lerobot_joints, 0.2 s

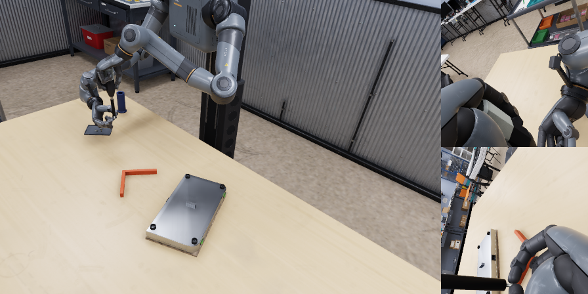R joints 21 13 -25 71 97 -65 28, 497 64 155, -54 84 6, 71 49 -50, 0, tips 17 37 107, 24 53 109, 6 44 68, -13 41 60. L joints 26 40 -39 129 33 -82 34, 500 61 302, -2 0 -100, -86 50 1, 25, tips 17 -28 123, 26 -70 124, 6 -69 125, -14 -43 57. Torso joints 773. Base. Camera 923 1168 848, -55 -60 -57, -77 63 9
{"right_j1.pos": 21.2, "right_j2.pos": 13.3, "right_j3.pos": -25.0, "right_j4.pos": 71.2, "right_j5.pos": 97.3, "right_j6.pos": -65.1, "right_j7.pos": 27.6, "right_grip.pos": 0, "right_thumb_x.pos": 17.2, "right_thumb_y.pos": 37.0, "right_thumb_z.pos": 107.4, "right_index_x.pos": 24.5, "right_index_y.pos": 52.9, "right_index_z.pos": 109.1, "right_middle_x.pos": 5.6, "right_middle_y.pos": 43.5, "right_middle_z.pos": 68.1, "right_ring_x.pos": -13.3, "right_ring_y.pos": 41.2, "right_ring_z.pos": 60.4, "left_j1.pos": 26.2, "left_j2.pos": 40.3, "left_j3.pos": -38.9, "left_j4.pos": 129.4, "left_j5.pos": 32.6, "left_j6.pos": -82.1, "left_j7.pos": 33.8, "left_grip.pos": 26, "left_thumb_x.pos": 16.8, "left_thumb_y.pos": -27.9, "left_thumb_z.pos": 123.4, "left_index_x.pos": 25.6, "left_index_y.pos": -69.8, "left_index_z.pos": 124.4, "left_middle_x.pos": 5.6, "left_middle_y.pos": -68.7, "left_middle_z.pos": 124.6, "left_ring_x.pos": -13.5, "left_ring_y.pos": -42.6, "left_ring_z.pos": 56.6, "t1.pos": 772.8, "forward.pos": 0.0, "left.pos": 0.0, "turn_left.pos": 0.0}

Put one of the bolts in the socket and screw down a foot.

{"right_j1.pos": 21.2, "right_j2.pos": 13.3, "right_j3.pos": -24.9, "right_j4.pos": 71.1, "right_j5.pos": 97.3, "right_j6.pos": -65.1, "right_j7.pos": 27.6, "right_grip.pos": 1, "right_thumb_x.pos": 17.2, "right_thumb_y.pos": 32.5, "right_thumb_z.pos": 107.4, "right_index_x.pos": 24.9, "right_index_y.pos": 58.4, "right_index_z.pos": 109.1, "right_middle_x.pos": 5.6, "right_middle_y.pos": 43.5, "right_middle_z.pos": 69.6, "right_ring_x.pos": -13.3, "right_ring_y.pos": 40.8, "right_ring_z.pos": 61.8, "left_j1.pos": 26.2, "left_j2.pos": 40.4, "left_j3.pos": -38.9, "left_j4.pos": 129.6, "left_j5.pos": 32.6, "left_j6.pos": -82.1, "left_j7.pos": 33.8, "left_grip.pos": 10, "left_thumb_x.pos": 21.3, "left_thumb_y.pos": -62.0, "left_thumb_z.pos": 109.3, "left_index_x.pos": 23.6, "left_index_y.pos": -49.2, "left_index_z.pos": 117.5, "left_middle_x.pos": 5.6, "left_middle_y.pos": -51.8, "left_middle_z.pos": 118.4, "left_ring_x.pos": -13.4, "left_ring_y.pos": -42.6, "left_ring_z.pos": 56.7, "t1.pos": 772.9, "forward.pos": 0.0, "left.pos": 0.0, "turn_left.pos": 0.0}
